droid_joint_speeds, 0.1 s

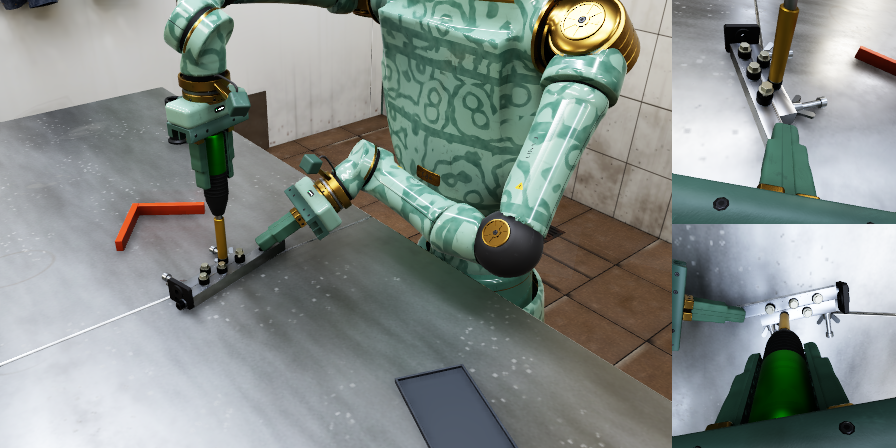R joints 111 12 -98 75 -113 104 104, 563 -38 179, 0 0 -100, 96 26 0, 36. L joints 55 16 -88 112 13 -97 -71, 488 -37 33, 85 -23 -48, -26 -96 0, 0. Torso joints 237. Base. Camera 951 760 613, -52 -68 -51, -79 61 0

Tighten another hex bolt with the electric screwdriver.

[-0.01, 0.01, -0.01, 0.00, 0.00, -0.01, -0.01, 0.76, 0.00, 0.00, 0.00, -0.01, 0.00, 0.00, 0.00, 1.00, 0.000, 0.000, 0.000, 0.00]
